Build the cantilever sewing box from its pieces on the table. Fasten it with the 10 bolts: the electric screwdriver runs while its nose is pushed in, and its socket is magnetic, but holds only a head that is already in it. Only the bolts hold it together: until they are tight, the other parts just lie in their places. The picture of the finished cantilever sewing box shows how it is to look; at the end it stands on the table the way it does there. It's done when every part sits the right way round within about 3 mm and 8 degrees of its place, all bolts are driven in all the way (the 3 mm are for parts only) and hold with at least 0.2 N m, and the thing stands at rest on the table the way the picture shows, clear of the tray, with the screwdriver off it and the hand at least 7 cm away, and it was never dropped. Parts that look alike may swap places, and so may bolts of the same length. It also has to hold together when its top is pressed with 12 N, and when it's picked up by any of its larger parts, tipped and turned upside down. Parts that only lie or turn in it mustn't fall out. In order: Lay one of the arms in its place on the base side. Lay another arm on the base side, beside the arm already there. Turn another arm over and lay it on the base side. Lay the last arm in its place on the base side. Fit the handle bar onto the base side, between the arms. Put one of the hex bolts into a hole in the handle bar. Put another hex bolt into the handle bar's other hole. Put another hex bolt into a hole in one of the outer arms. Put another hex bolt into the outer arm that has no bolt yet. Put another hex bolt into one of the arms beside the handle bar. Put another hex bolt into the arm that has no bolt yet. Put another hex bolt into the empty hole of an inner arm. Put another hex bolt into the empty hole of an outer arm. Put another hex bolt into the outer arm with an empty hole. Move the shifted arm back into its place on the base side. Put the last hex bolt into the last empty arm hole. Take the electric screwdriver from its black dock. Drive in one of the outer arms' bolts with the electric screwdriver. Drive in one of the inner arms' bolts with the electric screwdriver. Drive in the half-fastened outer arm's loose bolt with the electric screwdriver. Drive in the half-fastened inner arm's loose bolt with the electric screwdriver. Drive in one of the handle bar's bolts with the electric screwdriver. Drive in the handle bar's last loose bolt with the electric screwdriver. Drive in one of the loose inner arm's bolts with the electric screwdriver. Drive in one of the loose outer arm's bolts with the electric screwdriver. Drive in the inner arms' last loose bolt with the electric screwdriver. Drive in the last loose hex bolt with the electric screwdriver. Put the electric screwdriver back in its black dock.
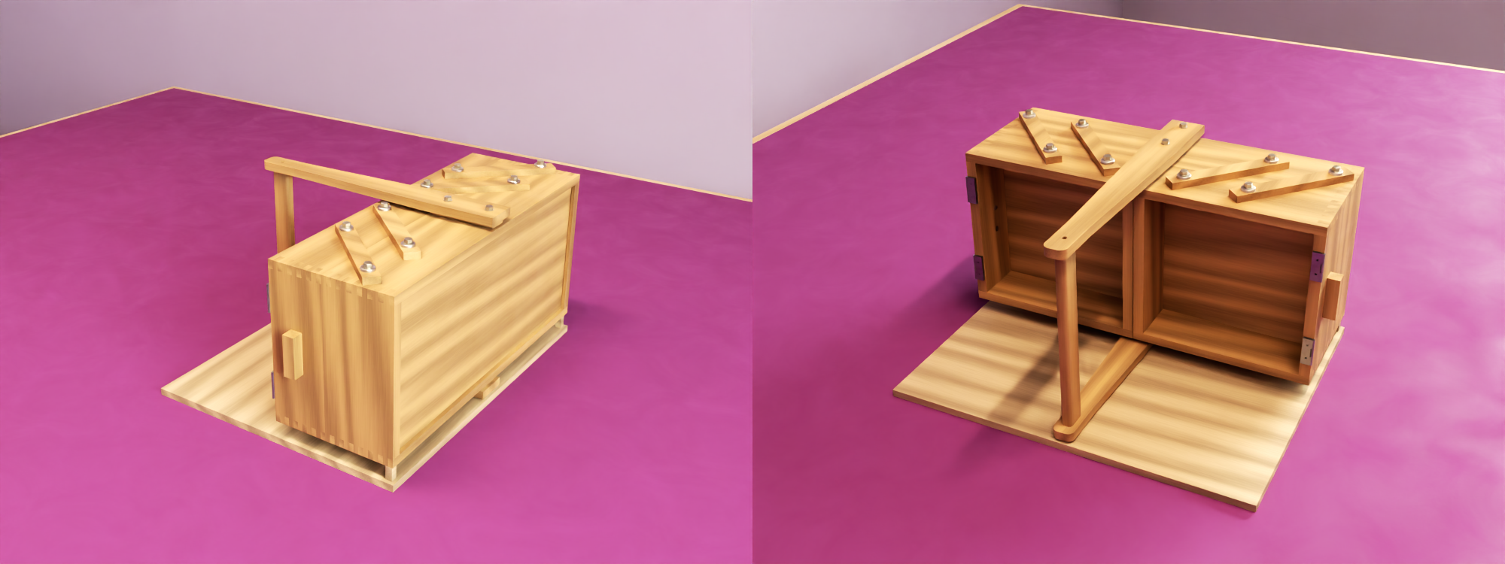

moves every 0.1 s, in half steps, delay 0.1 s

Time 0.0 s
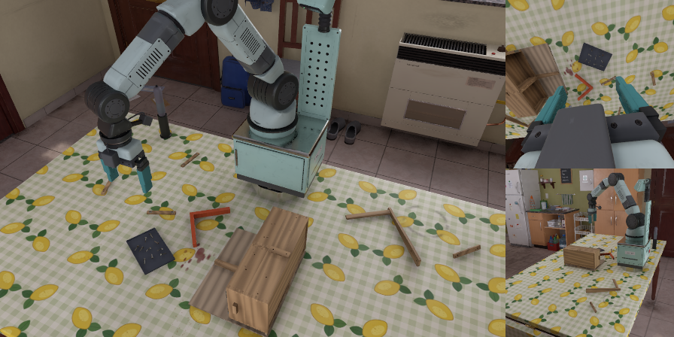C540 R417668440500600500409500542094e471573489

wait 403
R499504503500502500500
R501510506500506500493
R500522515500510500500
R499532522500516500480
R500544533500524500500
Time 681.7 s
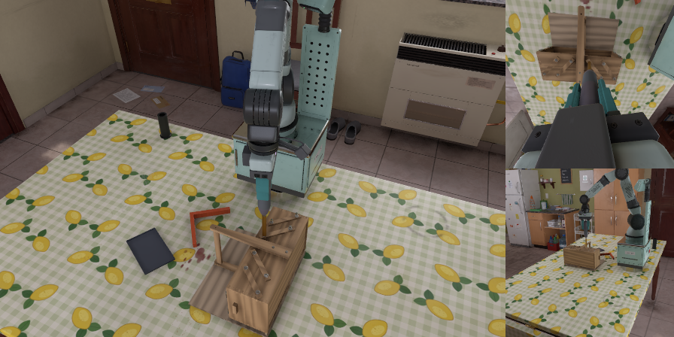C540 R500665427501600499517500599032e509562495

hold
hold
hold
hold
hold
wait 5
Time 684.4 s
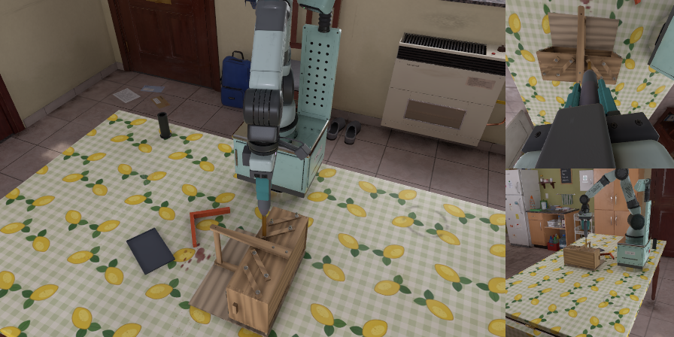C540 R500665427501600499517500599032e509562495

hold
hold
hold
hold
hold
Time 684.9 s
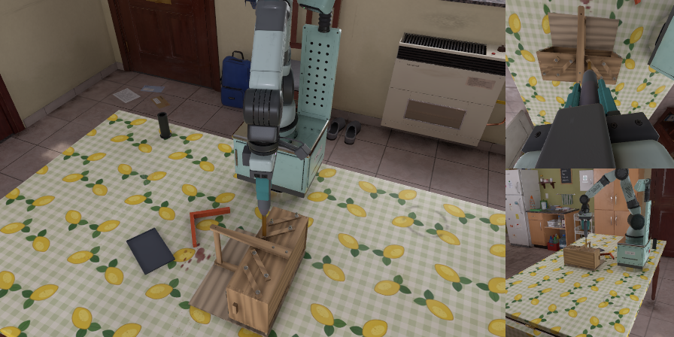C540 R500665427501600499517500599032e509562495

hold
hold
hold
hold
hold
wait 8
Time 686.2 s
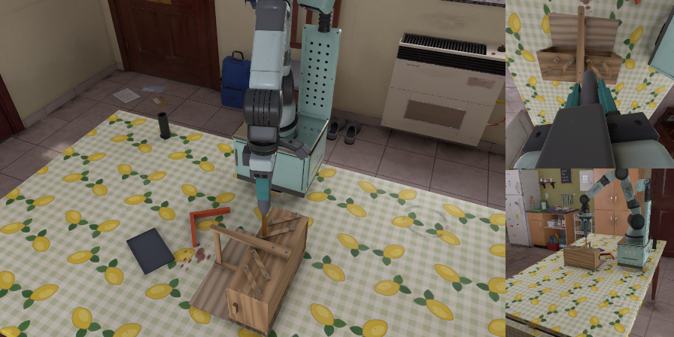C540 R500665427501600499517500599032e509562495

R499500503
R499492503
R500482504
R504474509
R511474524
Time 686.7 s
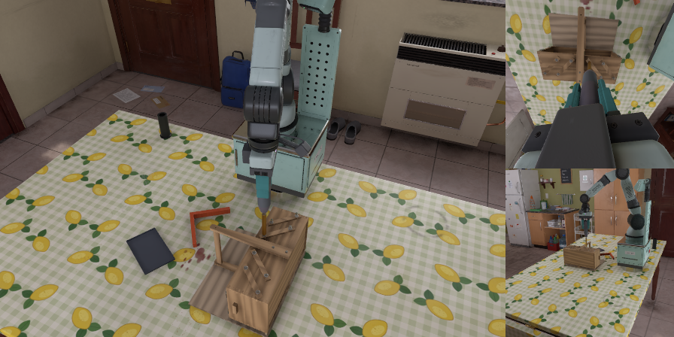C540 R500663428501600500517500599032e509561496

R520484537
R525492548
R522498547
R514502531
R507502515
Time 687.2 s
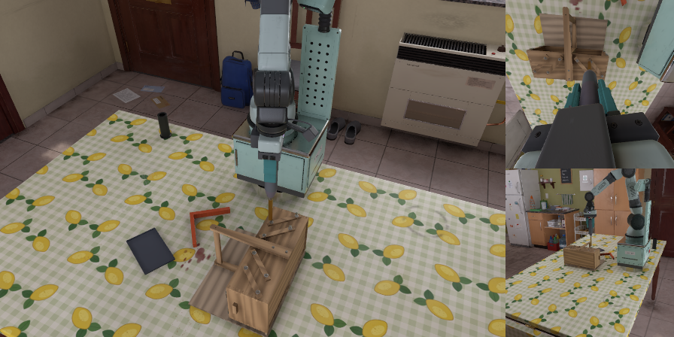C540 R505661438500600500517500599032e509559506

R502500504
hold
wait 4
R500498496
hold
hold
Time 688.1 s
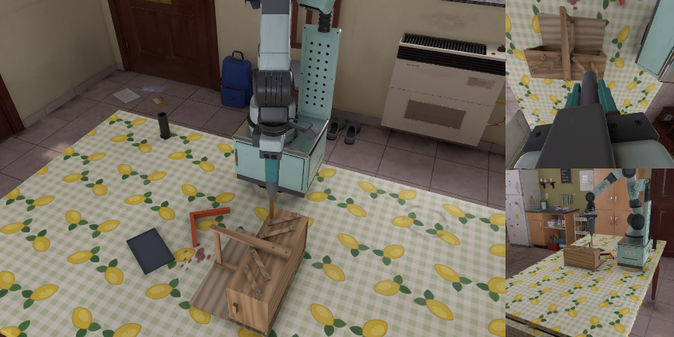C540 R505661438500600500517500599032e509558507

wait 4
R500500500
R499504498
R499506498
R500506500
R500506500
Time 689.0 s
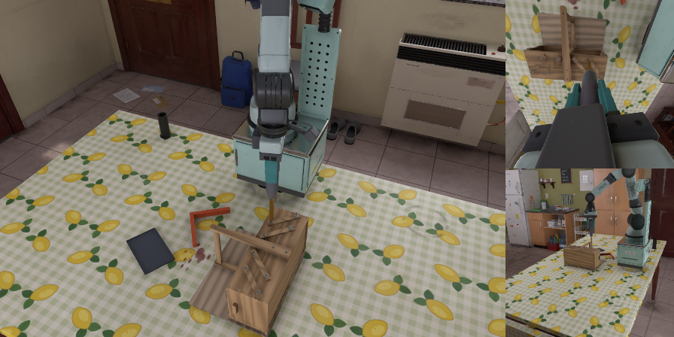C540 R505662438500600500517500599032e509559506

R500506500
R500508500
R500510500
hold
hold
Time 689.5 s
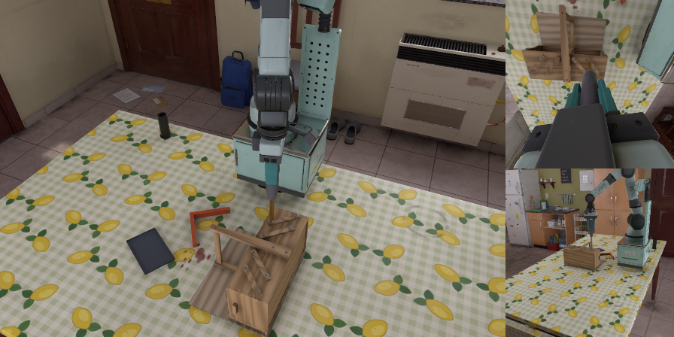C540 R505663438501600501517499599032e509559505

hold
hold
hold
hold
R497506499
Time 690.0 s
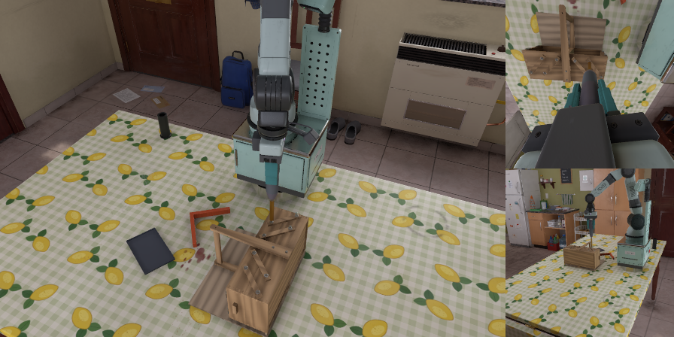C540 R505663438501600501517499599032e509559505

hold
hold
hold
hold
R499506498
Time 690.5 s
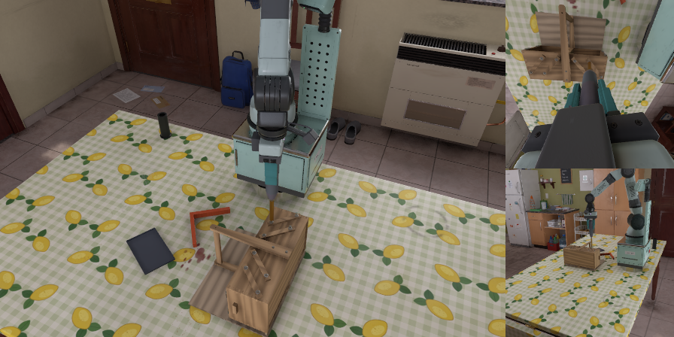C540 R505663438501600501517499599032e509559505

hold
hold
R500506500
hold
hold
hold
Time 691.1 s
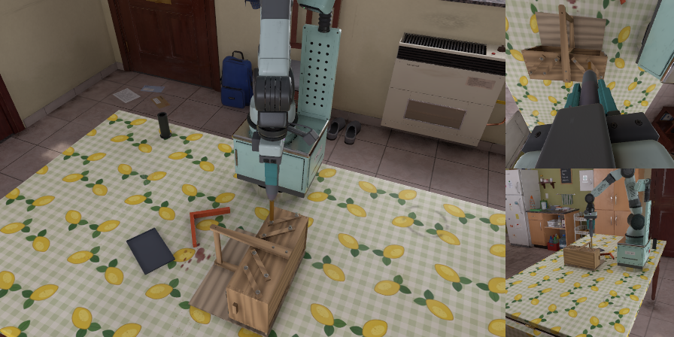C540 R505663438501600501517499599032e509559505

hold
hold
hold
hold
hold
R499506498
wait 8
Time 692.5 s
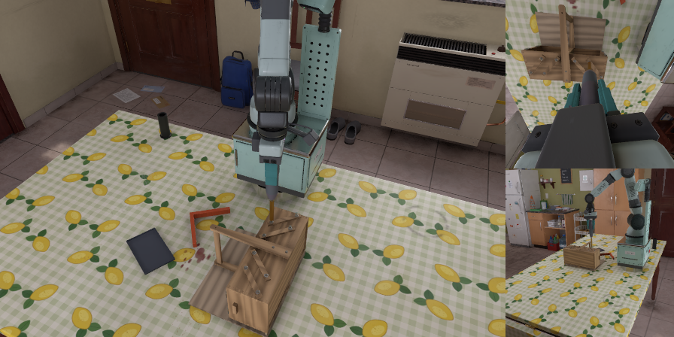C540 R505663438501600501517499599032e509559504

hold
hold
hold
R499506498
hold
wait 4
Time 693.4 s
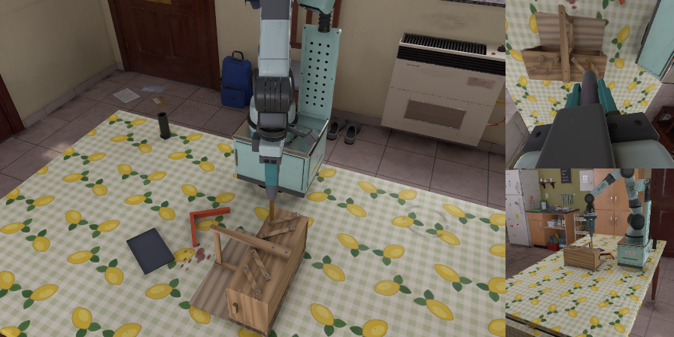C540 R505664438501600502517498599032e509559504

hold
hold
hold
R497504499
hold
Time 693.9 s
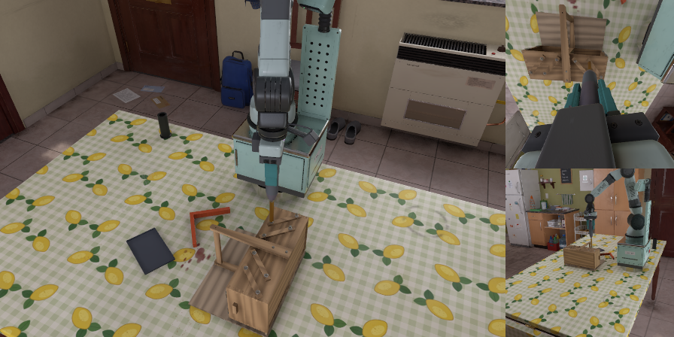C540 R505664438501600501517499599032e509559504

hold
R499506498
hold
hold
hold
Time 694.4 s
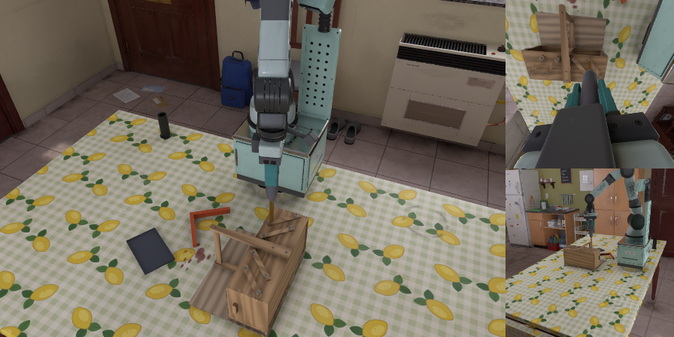C540 R505664437501600501517499599032e509559504

hold
R498506501
hold
hold
R499506498
